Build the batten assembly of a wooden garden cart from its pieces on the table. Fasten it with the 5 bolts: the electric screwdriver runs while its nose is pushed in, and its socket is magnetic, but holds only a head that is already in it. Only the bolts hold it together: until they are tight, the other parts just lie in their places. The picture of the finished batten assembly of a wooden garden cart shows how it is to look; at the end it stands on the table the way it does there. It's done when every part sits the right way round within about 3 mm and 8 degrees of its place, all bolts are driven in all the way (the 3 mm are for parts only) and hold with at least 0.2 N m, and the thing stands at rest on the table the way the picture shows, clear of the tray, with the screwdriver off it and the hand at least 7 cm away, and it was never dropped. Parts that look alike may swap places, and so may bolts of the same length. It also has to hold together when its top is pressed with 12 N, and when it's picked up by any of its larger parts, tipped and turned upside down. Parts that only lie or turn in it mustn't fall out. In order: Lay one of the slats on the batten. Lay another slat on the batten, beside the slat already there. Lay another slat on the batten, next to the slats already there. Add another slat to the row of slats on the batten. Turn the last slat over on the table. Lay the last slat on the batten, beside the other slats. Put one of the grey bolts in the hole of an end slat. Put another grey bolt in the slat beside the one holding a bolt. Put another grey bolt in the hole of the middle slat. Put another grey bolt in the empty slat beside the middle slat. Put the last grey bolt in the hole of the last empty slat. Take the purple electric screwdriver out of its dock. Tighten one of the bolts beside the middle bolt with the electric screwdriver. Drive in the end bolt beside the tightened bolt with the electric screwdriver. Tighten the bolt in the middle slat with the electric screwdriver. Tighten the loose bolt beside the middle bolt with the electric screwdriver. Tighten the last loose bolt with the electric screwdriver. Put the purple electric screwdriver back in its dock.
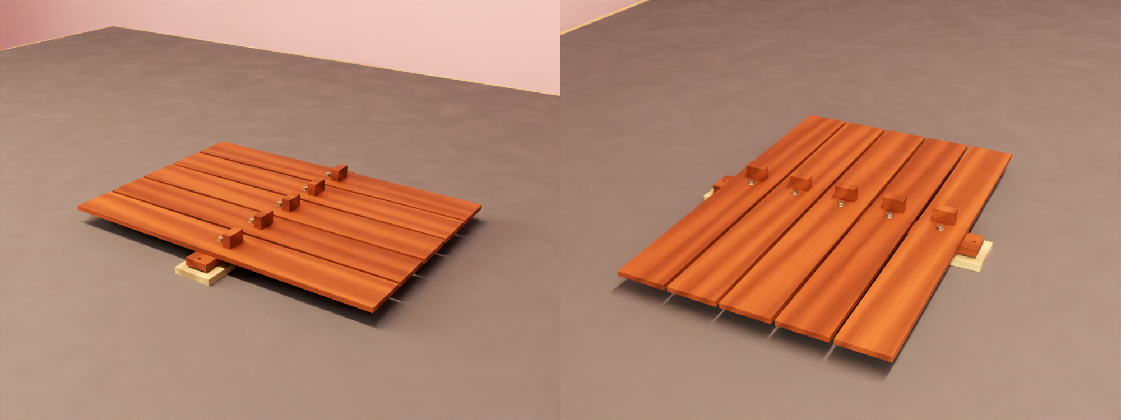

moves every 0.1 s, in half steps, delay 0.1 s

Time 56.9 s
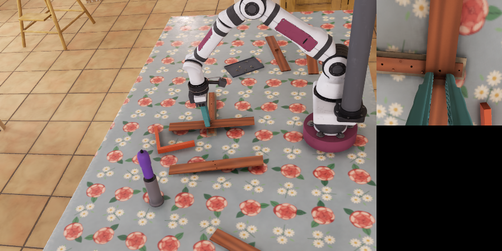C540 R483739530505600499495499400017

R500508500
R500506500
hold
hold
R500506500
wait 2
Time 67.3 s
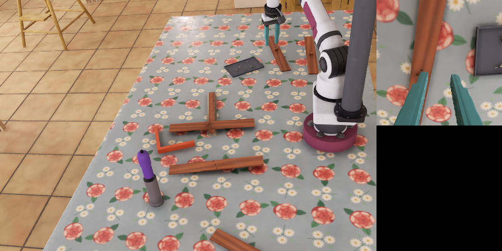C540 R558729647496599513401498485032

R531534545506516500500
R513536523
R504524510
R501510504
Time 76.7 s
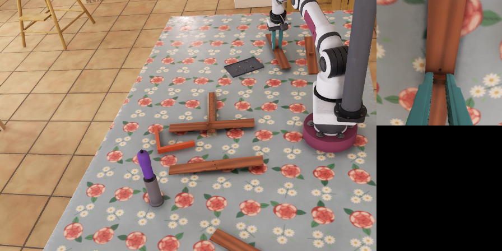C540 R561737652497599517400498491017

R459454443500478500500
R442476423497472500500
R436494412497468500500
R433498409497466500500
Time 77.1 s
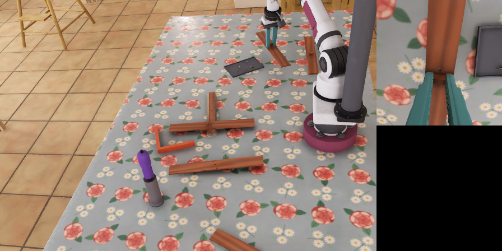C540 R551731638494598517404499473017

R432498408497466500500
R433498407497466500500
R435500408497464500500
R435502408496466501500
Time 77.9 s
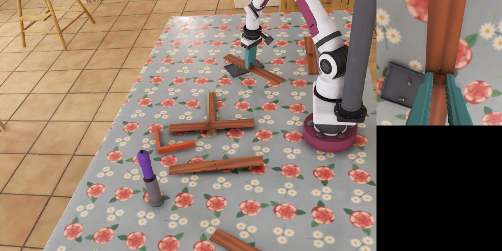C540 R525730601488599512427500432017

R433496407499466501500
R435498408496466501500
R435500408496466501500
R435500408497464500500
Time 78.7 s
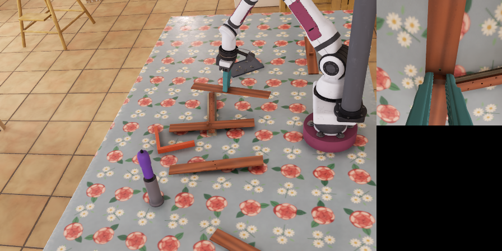C540 R499729564484599505467500406017

R430500409497466500500
R430498409499466501500
R441508421499470501500
R454526439497476503500
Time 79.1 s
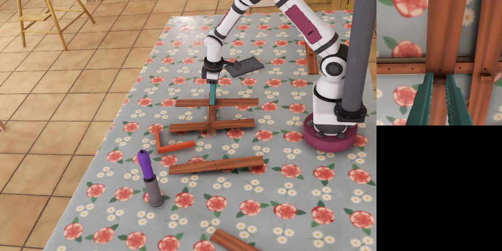C540 R486730546484599501489499401017

R470536462497484503500
R488536481
R497524494
R500512500
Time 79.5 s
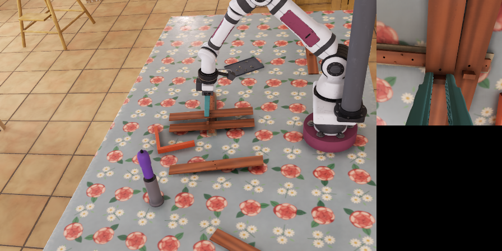C540 R482736541483599499496498400017

hold
hold
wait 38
R501504499
R503510500500498500500
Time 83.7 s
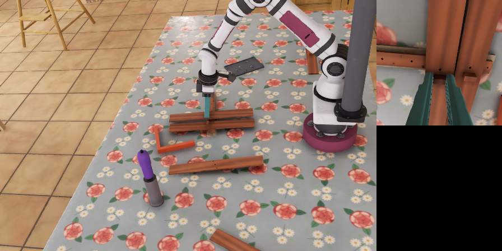C540 R482737541483599499496498400017

R503512500
R503510500
R501508499
R500508500
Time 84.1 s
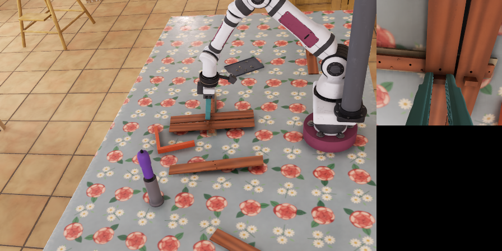C540 R483739541483599499496498400017

R500508500
R500508500500500500500
hold
hold
hold
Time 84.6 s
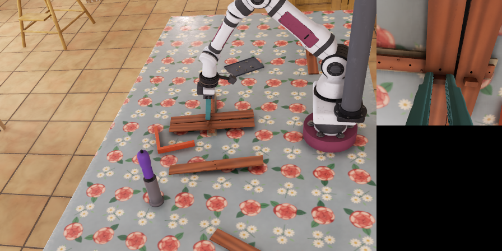C540 R483739541483599499496498400017

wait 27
R501508499
hold
hold
hold
hold
hold
hold
hold
hold
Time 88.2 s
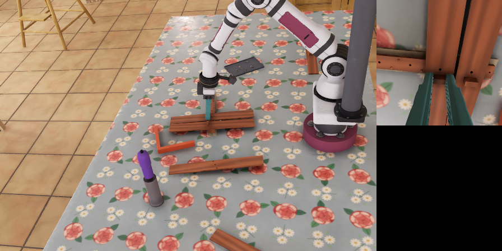C540 R483739541483599499496499400017

hold
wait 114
R500500500
R500500500500500500515
R500498500500500500512
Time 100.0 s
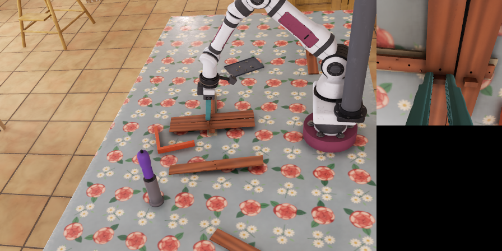C540 R483740541483599499497498400017

hold
hold
R500490500
R501470499
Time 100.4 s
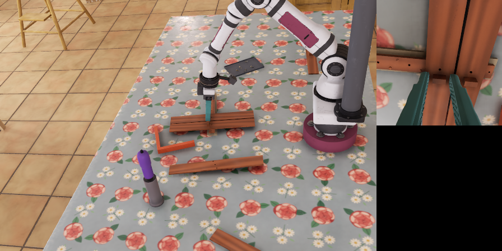C540 R483739541483599499496498400029

R503452489500496500503
R507448466499484499500
R512458440500470497500
R518478413500458497500
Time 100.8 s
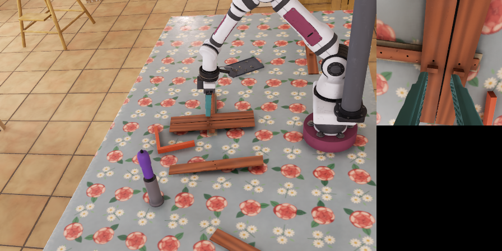C540 R484729535484599497507499400032

R523494398500450497500
R526500389499444499500
R526502386499444499500
R526502386499444499500
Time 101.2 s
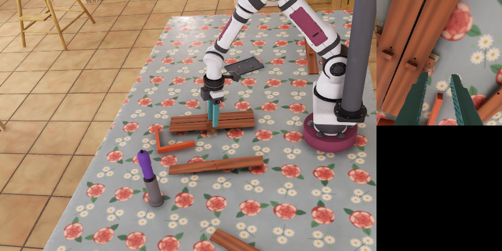C540 R489728513486599493542500409032

R526502386497444497500
R526502386497444497500
R525500388499446499500
R525500388499444499500
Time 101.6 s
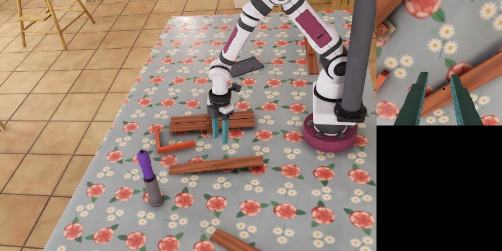C540 R495729491491599490573500432032

R523500386499444499500
R523500386499444499500
R523498386499446499500
R526498386497444497500
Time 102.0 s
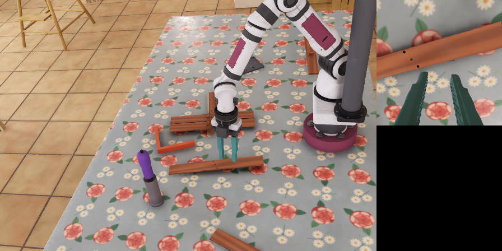C540 R500728469496599489594500465032

R528500385497444497500
R526500386499444499500
R526500386499444499500
R526500386499446499500
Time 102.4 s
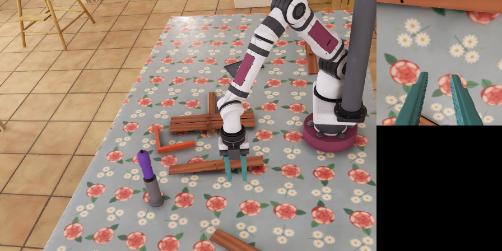C540 R505728446502599489600498504032

R526500386497446500500
R526502386497444500500
R527502388497444500500
R526502389499446501500
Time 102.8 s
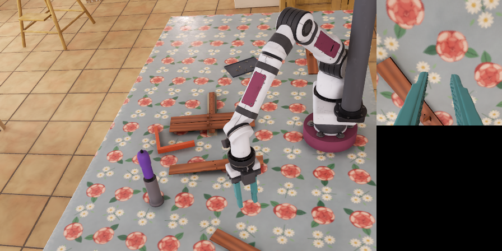C540 R510728424506599492591498541032

R526502389499446501500
R525504388497446500500
R523510395497450500500
R519522412499456501500
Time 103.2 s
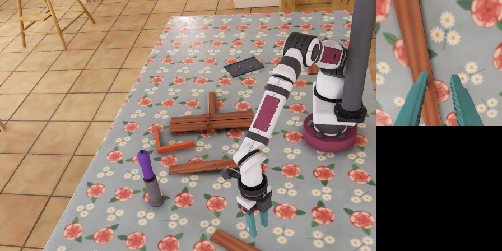C540 R515729403509600495570498571032

R515532437499470501500
R508534468497484500500
R502528487
R500516497
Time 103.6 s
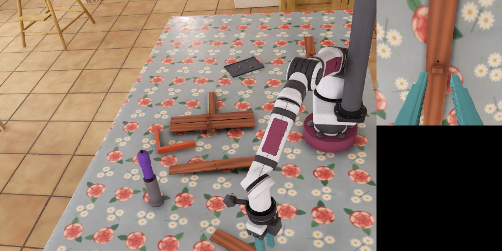C540 R517735395509600496559498581032

hold
hold
hold
hold
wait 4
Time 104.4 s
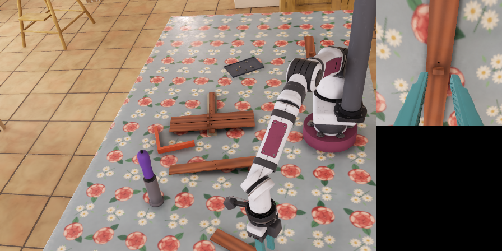C540 R517735395509599495559498581032

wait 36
R499502499
R499514499
R500526497
R501532499500498500500
R500528497
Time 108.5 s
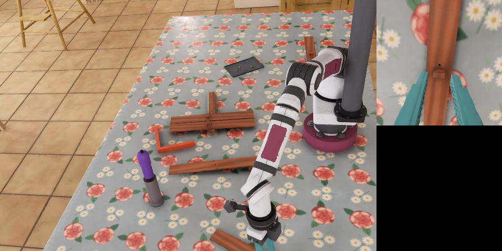C540 R517740394509599496559498581032

R500524500
R500516500
R500510500
hold
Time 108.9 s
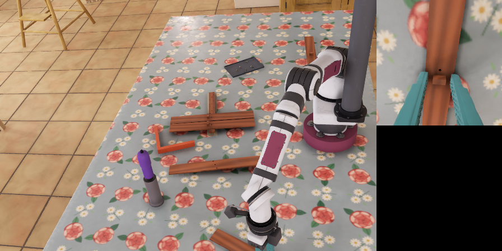C540 R517743394509600496558498581032

R500502500500500500469
hold
hold
hold
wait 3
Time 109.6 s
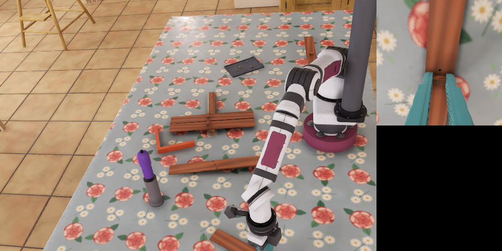C540 R517743394509600495558499581017

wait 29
R500490500
R500464500
R497442511500506500500
R491436535500518500500
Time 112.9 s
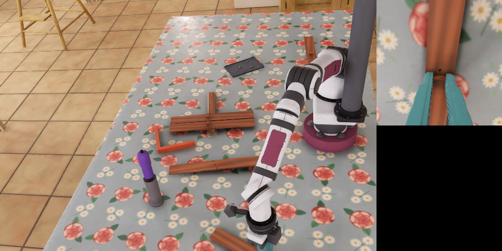C540 R517739394509600495559499581017

R486448565501530499500
R481472591501540499500
R478492607501548499500
R478498612503550500500
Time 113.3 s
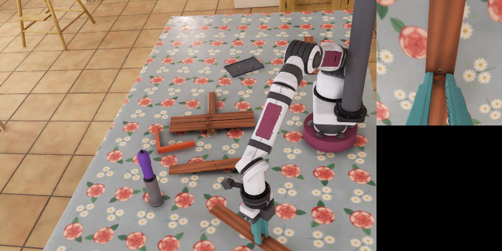C540 R514730408508599492576499565017

R478498612504550499500
R477500614504550499500
R477500614503552500500
R475498615503552500500
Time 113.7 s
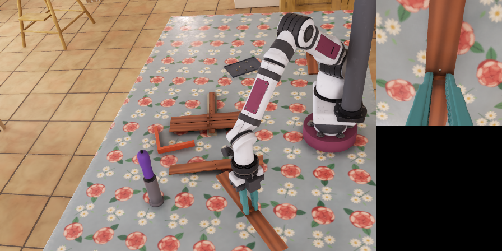C540 R509730430505599490594499535017

R477498614503552500500
R477498614503552500500
R478498612503552500500
R477500611504550499500
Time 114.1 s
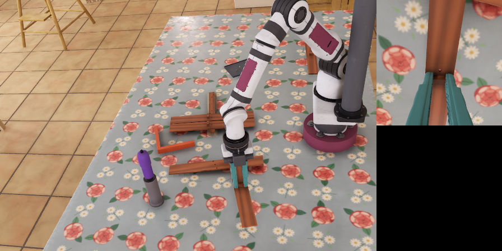C540 R505730453501599489600499499017

R478502612504550499500
R478502612503552500500
R478500612503552500500
R477500614503552500500
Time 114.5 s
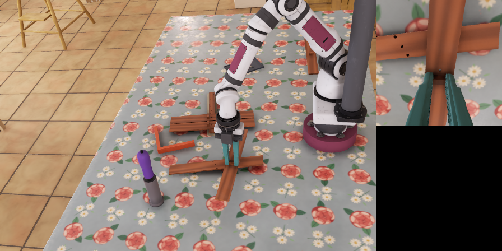C540 R500730475498599489593498464017

R475500615503552500500
R477500614503552500500
R477502614504552499500
R478502615504550499500
